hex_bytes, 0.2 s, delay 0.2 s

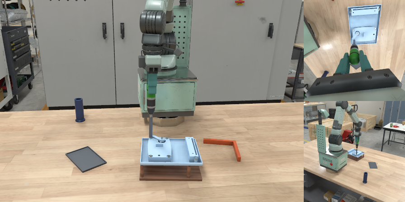R 2 298 920, -1 100 0, 12 0 -99, 31. Camera 573, 0 35 94, 100 -1 0

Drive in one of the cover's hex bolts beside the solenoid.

8017F87FD800800800FEE
